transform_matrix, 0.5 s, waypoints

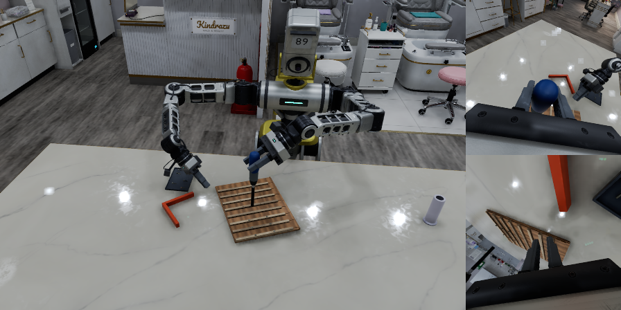R 439 -317 60, 19 66 -73, -69 -44 -57, 14. L 575 -136 276, 35 -78 -53, -91 -41 0, 34. Base. Camera 1492 -57 940, -82 -12 -57, -15 99 0
right matrix: 0.699 -0.690 0.190 0.439 -0.613 -0.441 0.656 -0.317 -0.369 -0.575 -0.730 0.060; gripper: 0.014
left matrix: 0.217 -0.913 0.346 0.575 -0.480 -0.409 -0.776 -0.136 0.850 0.002 -0.527 0.276; gripper: 0.034
base: 0.000 0.000 0.000

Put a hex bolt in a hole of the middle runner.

right matrix: 0.250 -0.968 -0.013 0.383 -0.652 -0.178 0.737 -0.403 -0.716 -0.175 -0.675 0.055
left gripper: 0.000
